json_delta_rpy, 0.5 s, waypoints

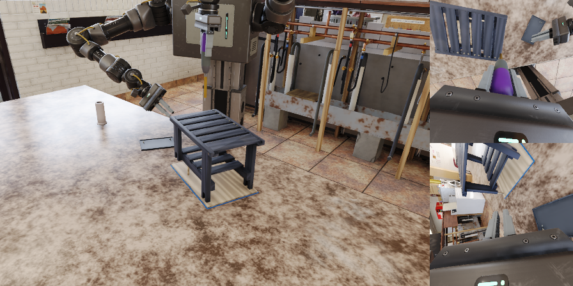R 382 -69 150, 15 85 -51, 36 -53 -77, 9. L 427 103 416, 2 -3 -100, -71 -70 1, 33. Base. Camera 1478 517 624, -85 -30 -44, -35 94 3

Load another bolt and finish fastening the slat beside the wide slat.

{"right": {"position": {"x": 11.6, "y": -29.5, "z": -22.6}, "rotation": {"roll": -19.7, "pitch": 30.0, "yaw": -32.1}}, "left": {"position": {"x": 65.8, "y": 108.8, "z": 1.0}, "rotation": {"roll": 0.1, "pitch": -0.1, "yaw": 0.0}, "grip": 0.00}, "base": {"forward": 0.0, "left": -0.1, "turn_left": 0.0}}
